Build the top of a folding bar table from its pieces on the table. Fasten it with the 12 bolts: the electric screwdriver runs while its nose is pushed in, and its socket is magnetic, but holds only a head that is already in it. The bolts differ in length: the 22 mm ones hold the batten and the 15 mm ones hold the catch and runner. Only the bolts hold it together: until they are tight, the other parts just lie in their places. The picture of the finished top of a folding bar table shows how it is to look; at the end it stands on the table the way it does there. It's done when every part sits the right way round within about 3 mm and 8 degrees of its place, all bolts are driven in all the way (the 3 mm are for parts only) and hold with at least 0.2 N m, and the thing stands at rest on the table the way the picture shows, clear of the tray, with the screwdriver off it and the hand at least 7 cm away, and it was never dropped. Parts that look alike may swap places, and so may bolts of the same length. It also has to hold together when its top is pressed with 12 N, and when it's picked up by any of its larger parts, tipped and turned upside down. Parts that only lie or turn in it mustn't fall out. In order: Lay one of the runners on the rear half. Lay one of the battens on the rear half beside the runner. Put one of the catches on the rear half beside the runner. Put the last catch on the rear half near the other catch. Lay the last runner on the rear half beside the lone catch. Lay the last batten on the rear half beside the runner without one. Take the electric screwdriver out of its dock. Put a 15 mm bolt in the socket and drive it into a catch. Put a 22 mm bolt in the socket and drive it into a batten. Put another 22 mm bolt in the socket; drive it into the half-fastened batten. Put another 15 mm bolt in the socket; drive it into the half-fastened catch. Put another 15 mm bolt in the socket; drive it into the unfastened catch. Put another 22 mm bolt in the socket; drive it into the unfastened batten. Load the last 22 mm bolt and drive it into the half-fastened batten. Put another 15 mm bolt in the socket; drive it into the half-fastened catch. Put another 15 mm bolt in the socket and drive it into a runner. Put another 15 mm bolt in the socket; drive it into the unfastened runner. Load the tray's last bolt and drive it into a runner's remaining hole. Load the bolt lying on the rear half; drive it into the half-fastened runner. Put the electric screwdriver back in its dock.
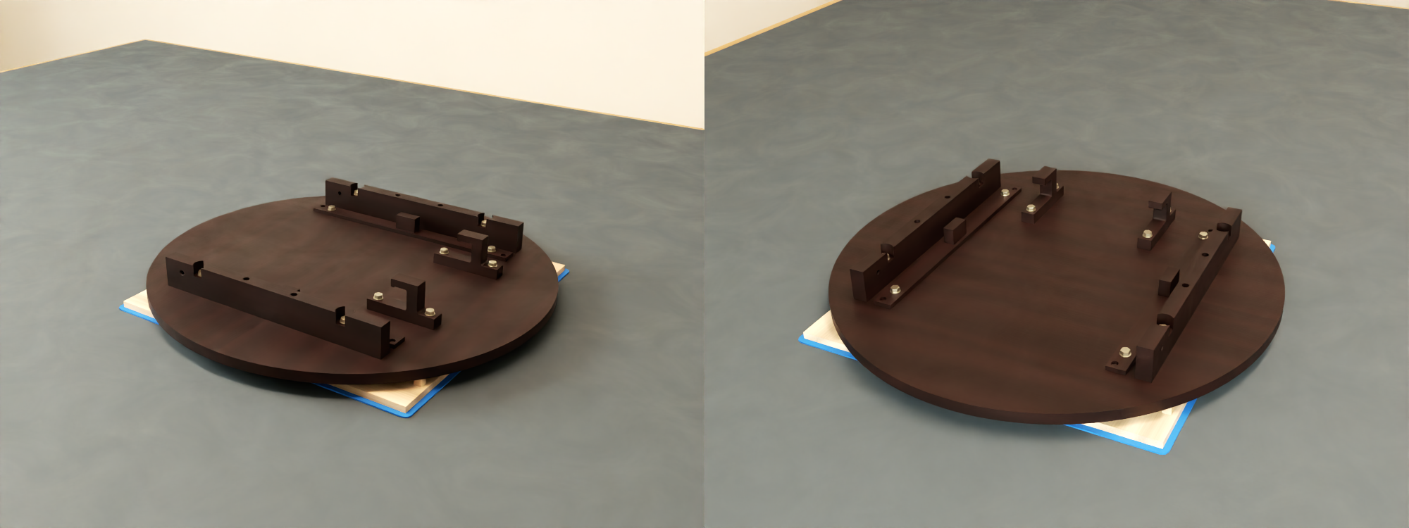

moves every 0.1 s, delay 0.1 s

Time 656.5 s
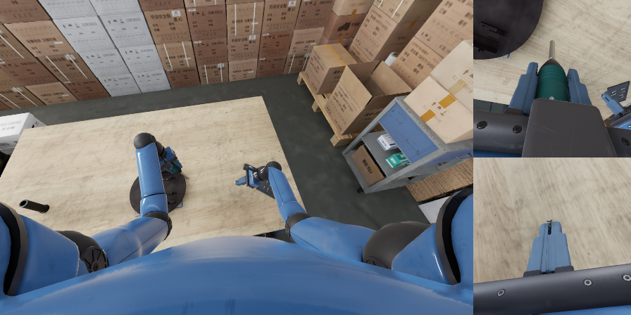C560 R500726342428569498498500600002e550647272 L432696349529596500582475551036e437646272

L556492490500500485500
L556492490501500485500
L555492491501500485500
L550493492500500486500
L543493493500500488500
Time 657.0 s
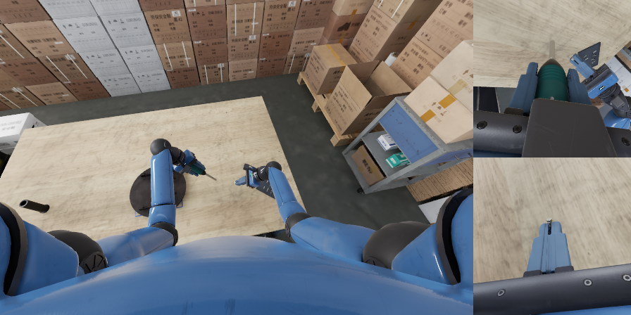C560 R500726342428569498498500600002e550647273 L459693344551586501574456551036e441648266

L533494495500499490500
L523496496500499493500
L513498497500500496500
hold
hold
